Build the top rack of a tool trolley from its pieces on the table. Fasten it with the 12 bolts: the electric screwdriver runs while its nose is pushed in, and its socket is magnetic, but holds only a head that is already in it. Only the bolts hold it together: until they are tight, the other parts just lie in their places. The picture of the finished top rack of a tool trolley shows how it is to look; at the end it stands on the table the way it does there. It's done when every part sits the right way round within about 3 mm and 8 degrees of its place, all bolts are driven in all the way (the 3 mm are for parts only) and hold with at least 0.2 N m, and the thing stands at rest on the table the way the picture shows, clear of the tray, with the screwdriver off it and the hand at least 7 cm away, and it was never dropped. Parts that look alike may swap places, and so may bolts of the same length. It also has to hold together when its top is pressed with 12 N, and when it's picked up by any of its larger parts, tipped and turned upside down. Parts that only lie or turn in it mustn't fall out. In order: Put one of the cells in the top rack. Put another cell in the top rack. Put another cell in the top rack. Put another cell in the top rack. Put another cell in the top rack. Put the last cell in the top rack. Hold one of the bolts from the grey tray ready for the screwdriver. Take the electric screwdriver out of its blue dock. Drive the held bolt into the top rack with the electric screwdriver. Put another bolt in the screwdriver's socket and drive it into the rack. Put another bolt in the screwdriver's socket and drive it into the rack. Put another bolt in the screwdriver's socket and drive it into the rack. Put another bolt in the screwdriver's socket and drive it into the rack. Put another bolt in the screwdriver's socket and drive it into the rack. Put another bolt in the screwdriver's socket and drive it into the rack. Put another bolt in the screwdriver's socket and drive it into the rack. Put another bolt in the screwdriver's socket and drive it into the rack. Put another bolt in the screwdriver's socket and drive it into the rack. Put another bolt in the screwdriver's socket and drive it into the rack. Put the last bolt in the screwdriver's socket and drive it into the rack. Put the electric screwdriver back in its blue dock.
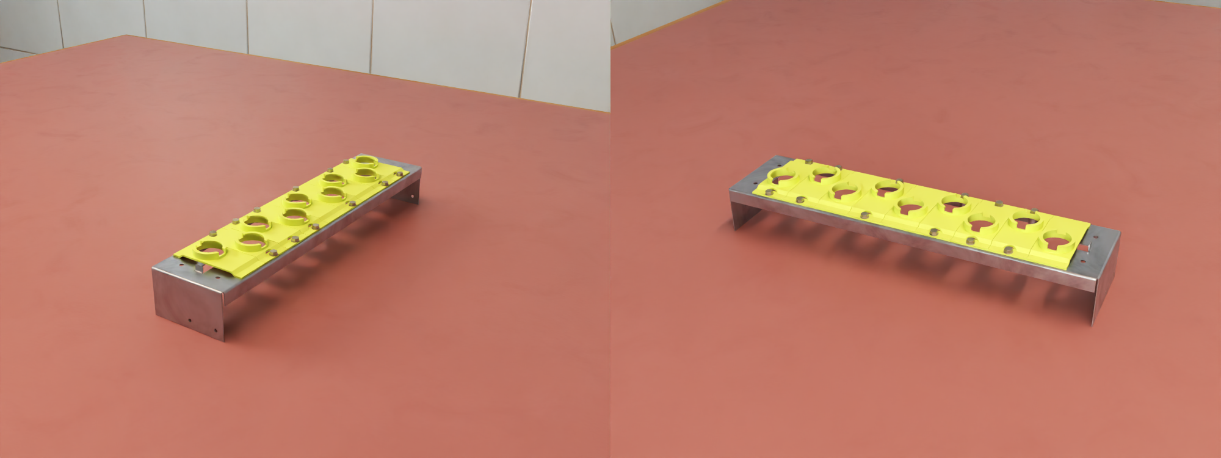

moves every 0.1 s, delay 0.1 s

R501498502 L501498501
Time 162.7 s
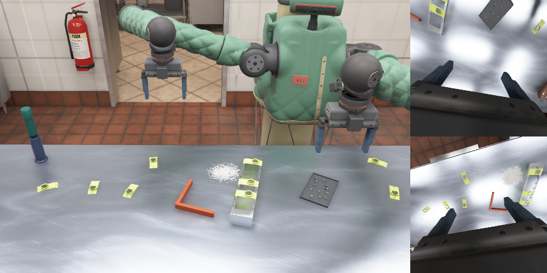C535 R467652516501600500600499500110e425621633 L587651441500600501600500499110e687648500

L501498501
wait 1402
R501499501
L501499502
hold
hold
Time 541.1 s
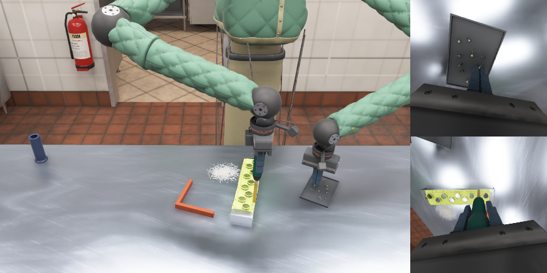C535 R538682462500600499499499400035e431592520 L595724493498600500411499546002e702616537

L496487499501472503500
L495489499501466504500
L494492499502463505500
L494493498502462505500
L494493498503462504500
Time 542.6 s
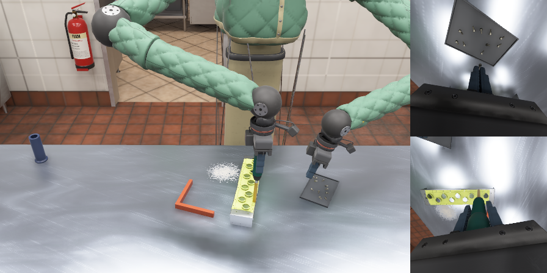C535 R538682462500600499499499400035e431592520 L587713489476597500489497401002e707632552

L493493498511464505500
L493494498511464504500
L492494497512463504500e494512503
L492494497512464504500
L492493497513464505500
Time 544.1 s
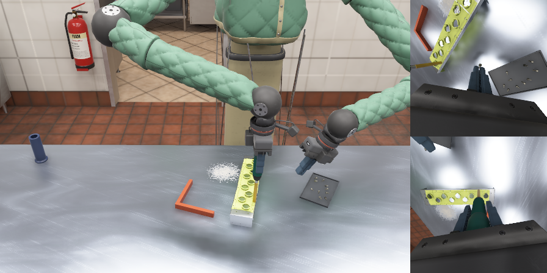C535 R538682462500600499499499400035e431592520 L576705484452587501583546531002e702649563

L493493497520467504500e490512502
L493494497521467505500
L493494498521468505500
L493493498521468505500
L493493498520470504500
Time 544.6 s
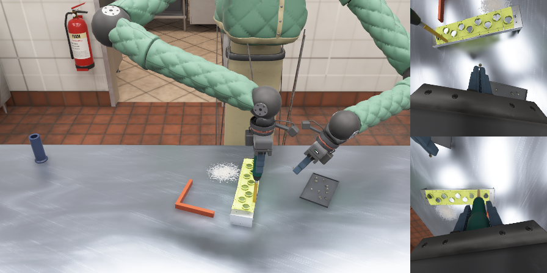C535 R538682462500600499499499400035e431592520 L572702482443582501539526588002e698657567

L494494499519474504500e489509500
L495494499515480503500
L496496500510486502500
L497498501506492501500
hold
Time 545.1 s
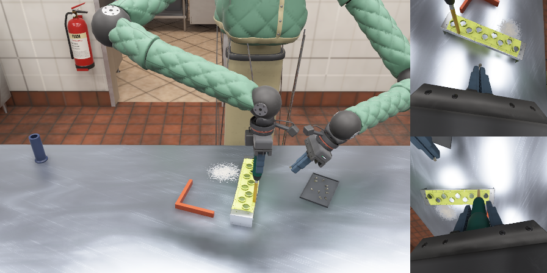C535 R538682462500600499499499400035e431592520 L570700481438578500504503600002e695660569

L500498500501499500500
hold
hold
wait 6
R500501500
R500503500
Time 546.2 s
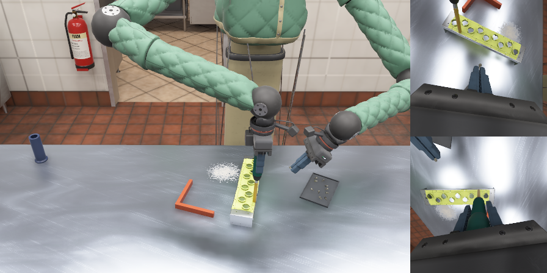C535 R538682462500600499499499400035e431592520 L570700481438578501501500600002e695660569

R500503501
R499503501
hold
hold
R499502501
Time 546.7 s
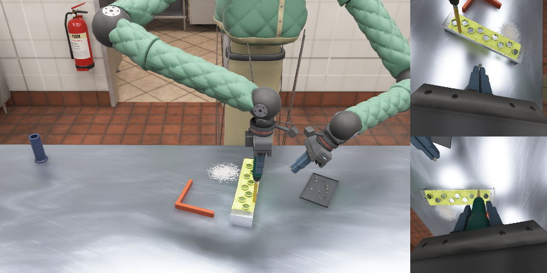C535 R538683462500600499499499400035e431592520 L570700481438578501501500600002e695660569

R499503501
hold
hold
hold
hold
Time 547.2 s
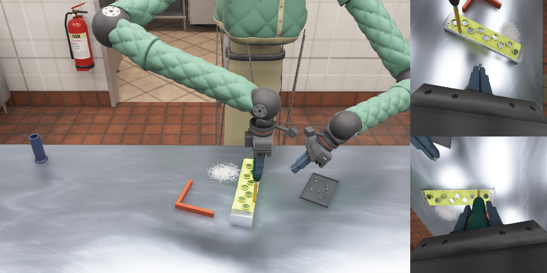C535 R538683462500600499499499400035e431593520 L570700481438578501501500600002e695660569

R500502500
hold
hold
R499502501
hold
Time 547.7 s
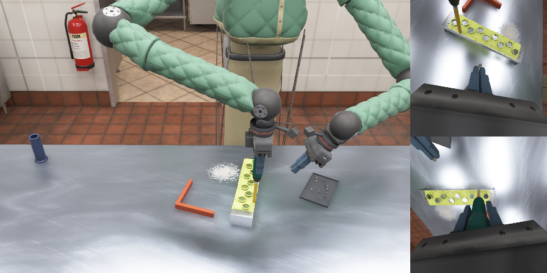C535 R538683462500600499499499400035e431593520 L570700481438578501501500600002e695660569

hold
hold
hold
R500502501
R500503501
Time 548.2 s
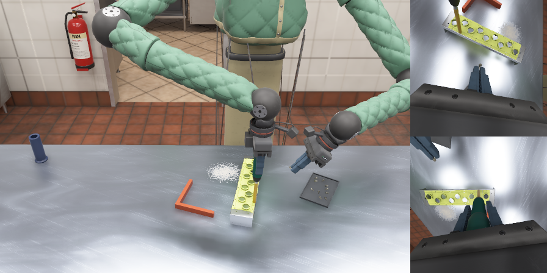C535 R538683462500600499499499400035e431593520 L570700481438578501501500600002e695660569

hold
R499502501
hold
hold
hold
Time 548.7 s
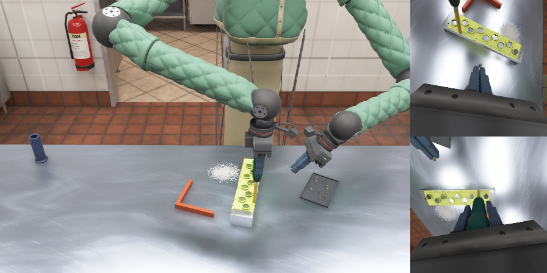C535 R538683462500600499499499400035e431593520 L570700481438578501501500600002e695660569

hold
hold
hold
hold
hold
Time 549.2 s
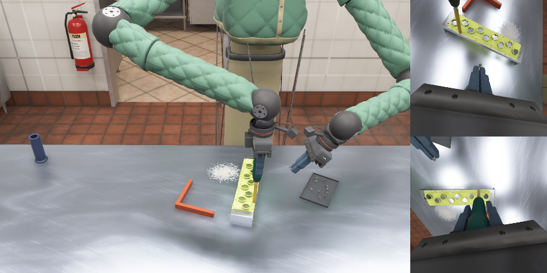C535 R538683462500600499499499400035e431593520 L570700481438578501501500600002e695660569

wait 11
R500501502
R500500503497501500500
R501499506495500501500
R502499509493500501500
R503500512490500502500
R503501515488500502500
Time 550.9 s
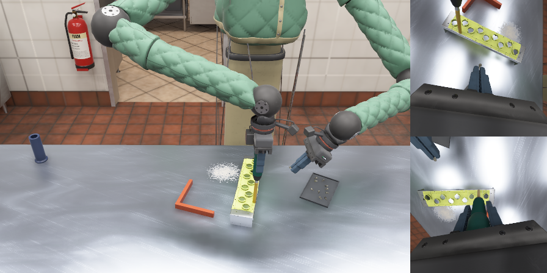C535 R539683464498600493499493400035e430592520 L570700481438578501501500600002e695660569

R503502517487500502500
R503503517487500503500
R503505518487500503500
R503504516488500502500
R503504515489500502500e505506499
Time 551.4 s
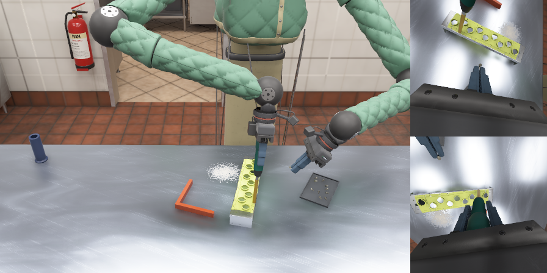C535 R540684471493595470500470405035e429593521 L570700481438578501501500600002e695660569

R502501512493500502500
R502498510495500501500
R501492506498500499500
R499486503500501497500
R497480501503502494500
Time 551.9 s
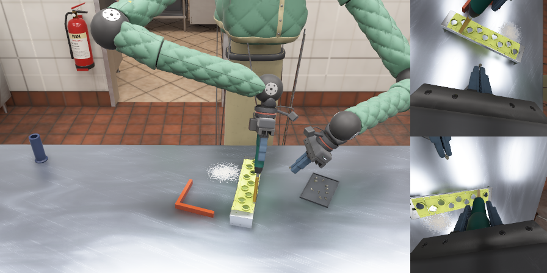C535 R541684476492590458500458409035e428594522 L570700481438578501501500600002e695660569

R496478501505503490500
R495476501506504485500
R496478503508504482500
R496481505509505481500e473501520
R498483505510506480500
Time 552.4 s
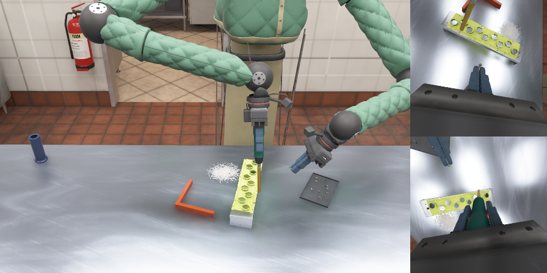C535 R540674477511594468486469406035e415592531 L570700481438578501501500600002e695660569

R499487506510506480500
R500490506511505481500
R501492506511505481500
R502493506511505481500e487510515
R501495505512505482500
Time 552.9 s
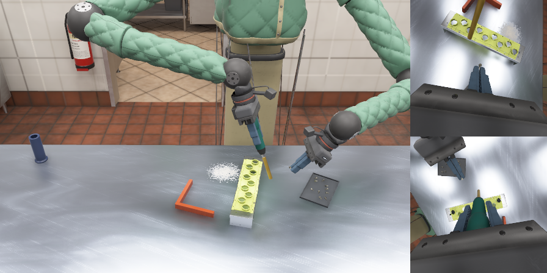C535 R540669479540590483471495405035e404596541 L570700481438578501501500600002e695660569

R502497505513505482500
R502497505512504484500
R502498505510503487500
R502498504507503490500
R502499504505502493500
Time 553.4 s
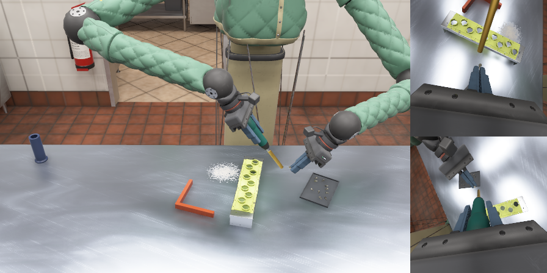C535 R541668481562578497466523409035e400602548 L570700481438578501501500600002e695661568

hold
hold
R501498501
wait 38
R502499501
R505500501
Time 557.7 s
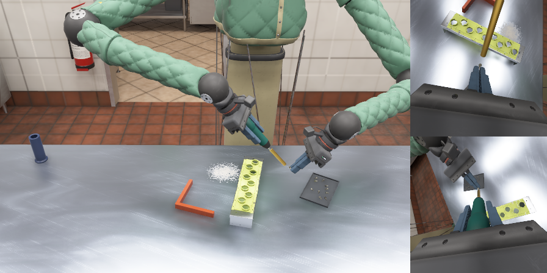C535 R541668482565576498466527410035e400603548 L570700481438578501501500600002e695661568

R508501501
R508503501
R508503501500501500500
R506503501 L501498502
R505502501
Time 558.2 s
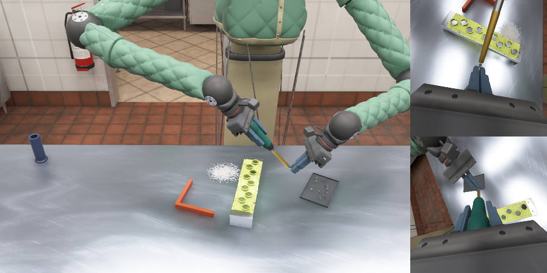C535 R544670482565576498466527410035e402604547 L570700481438578501501500600002e695661568

R504503502
R505504502
R505503502
R504502501
hold
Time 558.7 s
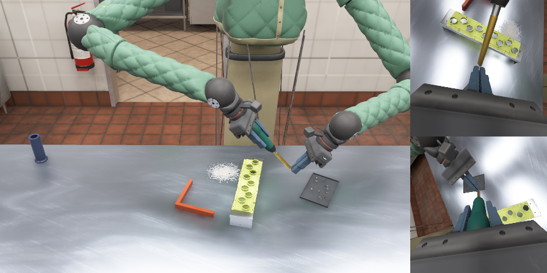C535 R546672482565576498465527410035e403605546 L570700481439579501501500600002e696661569

hold
R502498502498498500500
R501497501493494500500 L498496501
R500497502485484500500e504501498
R501498502477474500500
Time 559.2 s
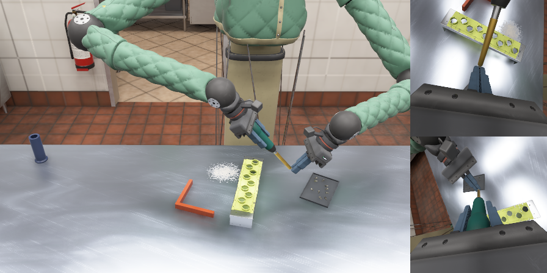C535 R546672482565576498471522407035e403605546 L570700481438579500501500600002e695660569

R501499502472468500500
R501500502471466500500
R501499502474470500500
R500498502480478500500e503502497
R500497502489487500500
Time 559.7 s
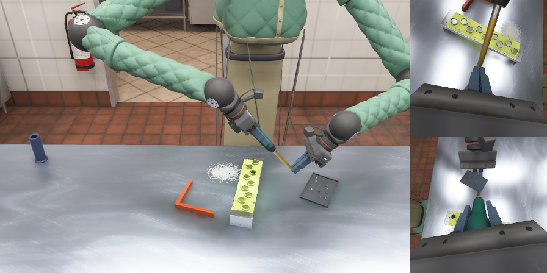C535 R545671482566575498522478405035e402606547 L570700481438579501501500600002e695660569

R500496501495495500500
R500496502499499500500
hold
R500498501
hold
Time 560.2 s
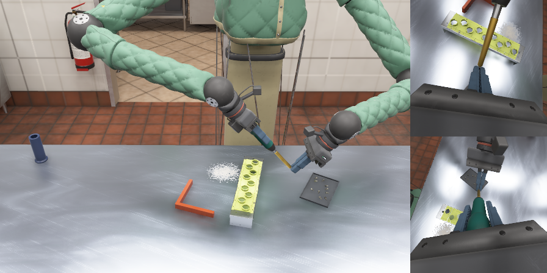C535 R545671482566575498530471409035e402606547 L570700481438578501501500600002e695660569

R501498501
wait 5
R500498501
R499497501
hold
hold
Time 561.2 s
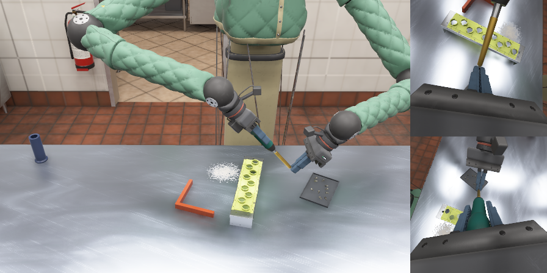C535 R545671482566575498529471409035e402605547 L570700481438578501501500600002e695660569

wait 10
R500498501501501500500
R500497501503504500500
R500497501510511500500
R500497501520523500500
R500498501528533500500
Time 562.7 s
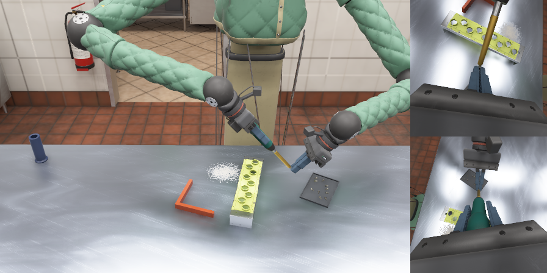C535 R545670482566575498519481404035e402605547 L570700481438578501501500600002e695660569

R500498501531537500500
R501498501528532500500e505498494
R502499500519522500500
R503501500510512500500
R504502502504505500500
